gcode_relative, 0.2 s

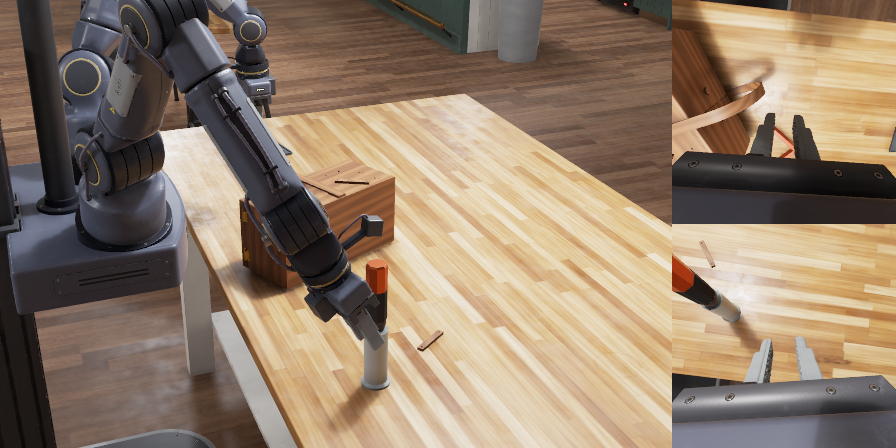R 336 -562 944, 46 2 -89, 20 -98 9, 26. L 394 229 972, 1 0 -100, 0 100 0, 20. Base. Camera -92 -1621 1673, 30 85 -44, 94 -34 -1

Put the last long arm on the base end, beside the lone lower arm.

T1 G91 G1 X-5.8 Y-39.7 Z-25.4 A2.7 B-2.4 C-4.8 S26.3
